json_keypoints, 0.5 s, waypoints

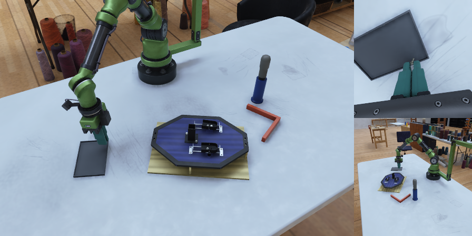R 302 -351 43, 6 7 -100, -78 62 0, 6. Camera 1015 -469 768, -64 36 -68, 49 87 -1
{"arm": {"points": [294.9, -359.8, 162.7, 312.1, -359.4, 43.2, 291.7, -343.2, 43.2]}}

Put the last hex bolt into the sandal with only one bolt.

{"arm": {"points": [319.6, -308.3, 176.9, 333.0, -315.9, 57.3, 325.5, -293.0, 57.4]}}
